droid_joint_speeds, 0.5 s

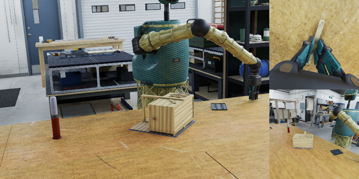R joints 108 -23 57 81 -63 -55 171, 548 413 31, 0 -1 -100, 98 18 0, 12. Torso joints 611. Base. Camera 2355 -1064 626, -92 31 -22, 33 94 -5

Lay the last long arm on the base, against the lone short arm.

[0.16, 0.13, 0.07, 0.13, 0.12, -0.30, -0.22, 1.00, -0.002, 0.000, 0.000, 0.000]
